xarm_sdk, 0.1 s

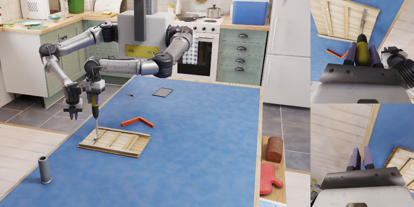R 477 -252 81, -24 -17 -96, -41 91 -6, 13. L 561 -76 228, 5 0 -100, 3 -100 0, 32. Base. Camera 1893 640 877, -87 -27 -41, -30 96 0
right.set_servo_cartesian([476.7, -251.7, 81.3, -176.5, -16.5, -157.0])
right.set_gripper_position(115)
left.set_servo_cartesian([561.4, -76.4, 227.9, 179.8, -2.7, 1.7])
left.set_gripper_position(288)
base.move(0.0, 0.0, 0.0)

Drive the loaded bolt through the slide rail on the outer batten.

right.set_servo_cartesian([477.0, -251.7, 81.3, -176.5, -16.5, -157.0])
left.set_servo_cartesian([561.2, -76.5, 225.2, 179.8, -2.7, 1.7])
left.set_gripper_position(0)
base.move(-0.1, 0.0, 0.0)
